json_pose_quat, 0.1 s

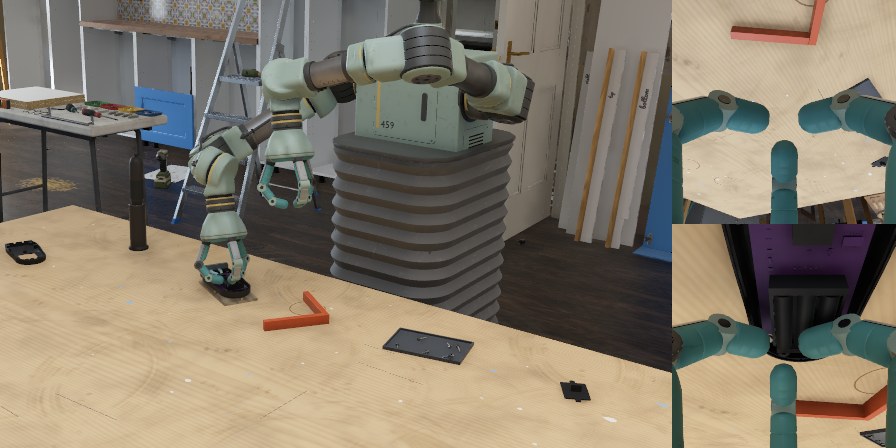R 512 -155 35, 13 26 -96, -59 80 14, 21, tips 0 -19 132, 16 10 132, -16 9 132. L 500 5 227, 10 22 -97, -99 -2 -11, 22, tips 0 19 133, 16 -10 133, -17 -9 133. Base. Camera 1771 1029 689, -77 -56 -29, -59 80 3
{"right": {"position": [0.512, -0.155, 0.035], "rotation": [0.100, -0.302, 0.942, 0.105], "gripper": 0.021, "thumb": [0.000, -0.019, 0.132], "index": [0.016, 0.010, 0.132], "middle": [-0.016, 0.009, 0.132]}, "left": {"position": [0.500, 0.005, 0.227], "rotation": [0.113, -0.712, 0.691, 0.039], "gripper": 0.022, "thumb": [0.000, 0.019, 0.133], "index": [0.016, -0.010, 0.133], "middle": [-0.017, -0.009, 0.133]}, "base": [0.000, 0.000, 0.000]}

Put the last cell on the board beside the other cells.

{"right": {"position": [0.512, -0.155, 0.044], "gripper": 0.024, "index": [0.020, 0.011, 0.133], "middle": [-0.017, 0.009, 0.132]}, "left": {"middle": [-0.017, -0.009, 0.132]}}
